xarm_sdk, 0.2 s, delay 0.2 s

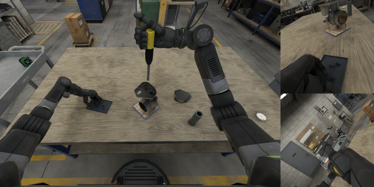R 449 18 1233, -58 82 -2, 82 58 -2, 0, tips 66 95 80, 22 47 75, 5 45 76, -12 45 76, -29 48 75. L 492 298 774, -31 -21 -93, -44 90 -6, 6, tips 18 -32 107, 18 -62 108, 6 -43 74, -10 -40 66, -22 -39 59. Base. Head 0 50. Camera 80 1 1410, 63 0 -78, 0 -100 0
right.set_servo_cartesian([449.2, 17.7, 1232.7, -135.1, -88.2, 80.3])
right.set_gripper_position(0)
right.move_thumb(65.5, 95.1, 79.5)
right.move_index(21.8, 46.6, 75.2)
right.move_middle(4.8, 45.5, 75.6)
right.move_ring(-11.6, 44.8, 75.6)
right.move_little(-29.0, 47.9, 75.4)
left.set_servo_cartesian([491.6, 297.7, 774.0, -176.4, -21.9, -155.2])
left.set_gripper_position(54)
left.move_thumb(18.2, -31.6, 106.8)
left.move_index(18.0, -61.9, 107.5)
left.move_middle(6.3, -43.5, 73.8)
left.move_ring(-10.1, -40.5, 65.8)
left.move_little(-21.5, -39.4, 59.3)
base.move(0.0, 0.0, 0.0)
head.move(0.0, 49.9)

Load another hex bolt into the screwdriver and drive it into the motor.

right.set_servo_cartesian([449.0, 17.8, 1233.2, -142.9, -87.9, 88.1])
right.move_thumb(64.4, 95.5, 80.2)
right.move_index(22.0, 47.1, 72.2)
right.move_middle(4.8, 45.7, 70.9)
right.move_ring(-11.6, 45.2, 72.6)
right.move_little(-29.0, 47.3, 73.8)
left.set_servo_cartesian([484.5, 292.5, 763.2, -176.4, -21.9, -155.2])
left.set_gripper_position(57)
left.move_thumb(18.1, -31.7, 107.2)
left.move_index(17.2, -61.7, 107.4)
left.move_middle(6.3, -43.6, 73.7)
left.move_ring(-10.2, -40.6, 65.7)
left.move_little(-20.9, -39.3, 58.6)
